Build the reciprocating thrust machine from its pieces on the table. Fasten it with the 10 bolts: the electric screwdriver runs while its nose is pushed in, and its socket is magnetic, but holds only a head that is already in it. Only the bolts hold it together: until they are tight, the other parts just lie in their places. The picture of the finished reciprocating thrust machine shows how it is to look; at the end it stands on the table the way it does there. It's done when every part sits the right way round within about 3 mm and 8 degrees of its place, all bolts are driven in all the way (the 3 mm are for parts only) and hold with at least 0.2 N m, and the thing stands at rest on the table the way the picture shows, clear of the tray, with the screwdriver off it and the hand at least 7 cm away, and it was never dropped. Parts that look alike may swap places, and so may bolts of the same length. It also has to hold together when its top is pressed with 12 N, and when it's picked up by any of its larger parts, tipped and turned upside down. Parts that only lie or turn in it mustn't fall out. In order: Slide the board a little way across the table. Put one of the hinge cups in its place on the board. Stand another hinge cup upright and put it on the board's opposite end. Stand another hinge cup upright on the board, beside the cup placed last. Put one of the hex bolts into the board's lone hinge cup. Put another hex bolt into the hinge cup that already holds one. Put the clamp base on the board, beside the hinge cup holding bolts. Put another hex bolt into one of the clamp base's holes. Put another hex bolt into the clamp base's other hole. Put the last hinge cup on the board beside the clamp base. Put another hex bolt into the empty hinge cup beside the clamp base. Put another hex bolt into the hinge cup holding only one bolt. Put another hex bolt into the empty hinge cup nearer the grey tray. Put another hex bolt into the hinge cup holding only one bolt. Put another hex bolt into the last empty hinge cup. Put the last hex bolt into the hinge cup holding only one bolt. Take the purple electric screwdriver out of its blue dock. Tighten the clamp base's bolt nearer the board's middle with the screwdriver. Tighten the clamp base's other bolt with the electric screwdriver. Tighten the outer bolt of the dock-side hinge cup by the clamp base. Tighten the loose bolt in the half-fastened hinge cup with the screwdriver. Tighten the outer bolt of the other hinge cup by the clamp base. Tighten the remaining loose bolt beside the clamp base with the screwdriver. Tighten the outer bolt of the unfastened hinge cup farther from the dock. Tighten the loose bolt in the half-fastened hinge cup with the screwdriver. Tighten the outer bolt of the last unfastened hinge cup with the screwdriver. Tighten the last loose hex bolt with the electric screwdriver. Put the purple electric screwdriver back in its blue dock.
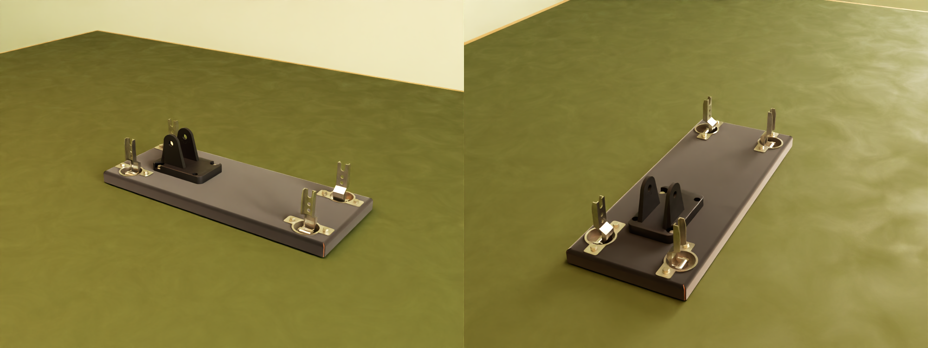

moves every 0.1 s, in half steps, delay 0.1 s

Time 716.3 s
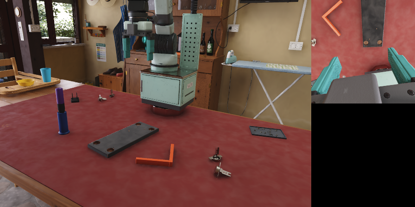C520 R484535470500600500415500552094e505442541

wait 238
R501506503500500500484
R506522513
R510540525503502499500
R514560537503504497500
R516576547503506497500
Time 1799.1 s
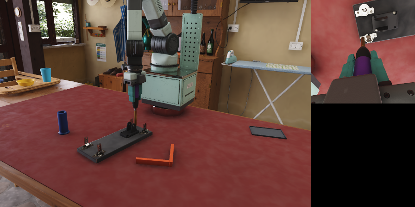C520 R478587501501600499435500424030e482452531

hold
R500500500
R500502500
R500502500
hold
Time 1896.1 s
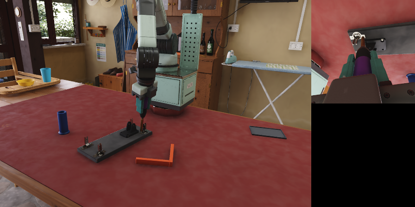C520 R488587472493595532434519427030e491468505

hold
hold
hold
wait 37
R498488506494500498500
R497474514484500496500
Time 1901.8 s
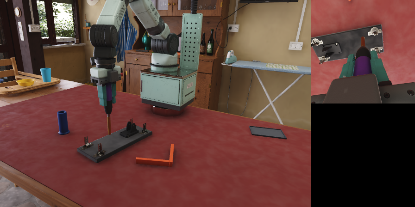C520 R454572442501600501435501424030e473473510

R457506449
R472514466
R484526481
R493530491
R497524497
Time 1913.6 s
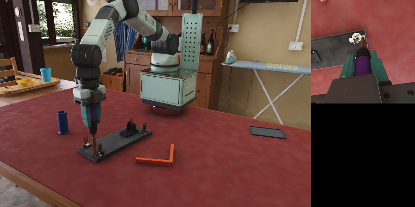C520 R446587435501600499436500423030e467488503

hold
hold
hold
hold
hold
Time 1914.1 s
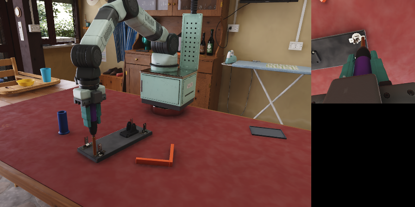C520 R446588435501600499436500423030e467489503

hold
hold
hold
hold
R499502502
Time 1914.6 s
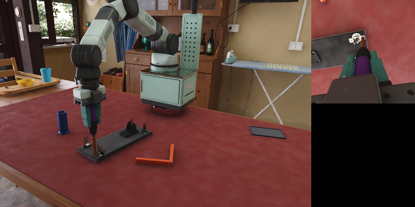C520 R446587435501600499436500423030e467489503

R499498502
R499496502
R500494500
R503492499
R501488498
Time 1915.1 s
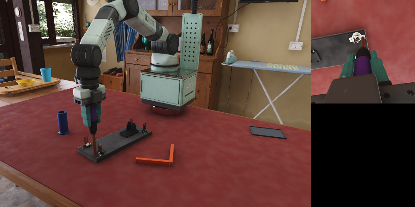C520 R446587435501600500436501423030e467488503

R500484500
R498486499
hold
hold
hold
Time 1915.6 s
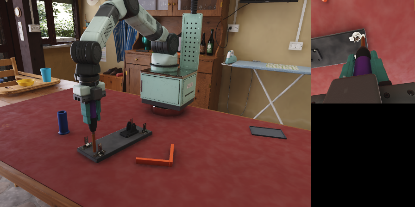C520 R446585435501600500436500423030e467487504

hold
hold
hold
hold
hold
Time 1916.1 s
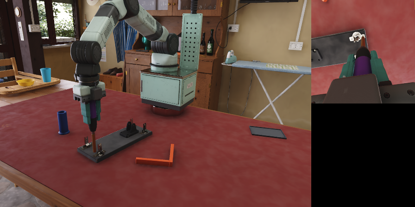C520 R446585435501600500436501423030e467487504

hold
R503490499
R505482498
R506482496
R503488497
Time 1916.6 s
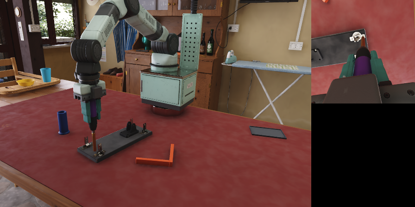C520 R446583435501600500436500423030e468486504

R503492499
R500494500
R500496500
hold
hold
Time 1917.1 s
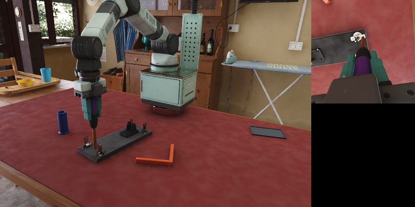C520 R447581434501600500436500423030e468485504

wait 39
R503500499501500503500
R505502498502500505500
R507502498503500508500
R507502498503500508500
R510504497503500508500
R508504497503500508500
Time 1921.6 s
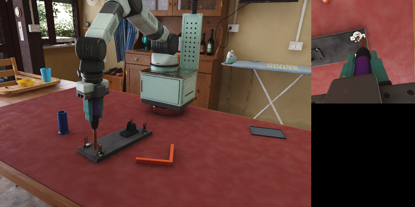C520 R448582434496600502436499424030e471485502

R508504497501498509500
R507504498501500509500
R509504499503500508500
R507504498503500508500
R507504498503500508500
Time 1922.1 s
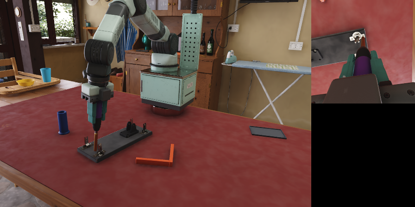C520 R450583433489599504436496423030e476485500

R508504497503500508500
R508506497502500507500
R505508498502500505500
R504508500502500505500
R503508499
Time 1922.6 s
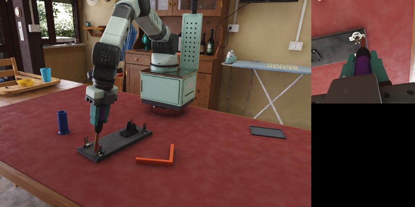C520 R452585433482598507436494423030e480486497

R503506499
R500506500
R500504500
R498504499
R498504499
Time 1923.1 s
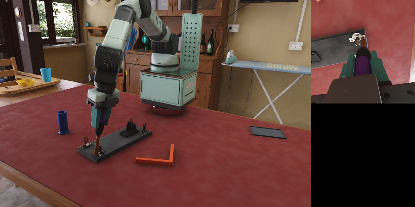C520 R452587433481598507436493423030e481487496

hold
R502502501
hold
R504504500
hold
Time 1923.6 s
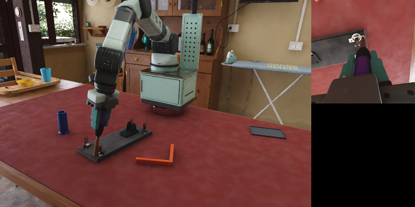C520 R452588432480598507437493423030e481488496

hold
hold
R501504503
R499504502
R497504503
